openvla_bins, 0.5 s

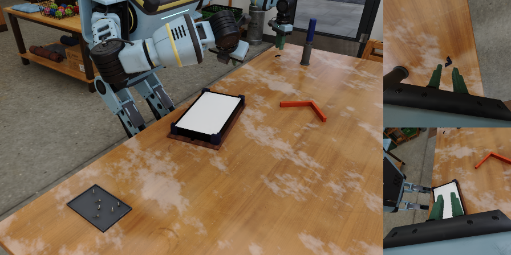R 125 -216 1054, 20 19 96, 89 39 -26, 18. L 460 -426 1728, 0 84 54, -35 -51 79, 25. Base. Camera 645, 0 -84 -55

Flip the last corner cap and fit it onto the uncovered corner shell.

128 128 128 128 128 128 42 126 146 140 128 131 129 59 128 128 128
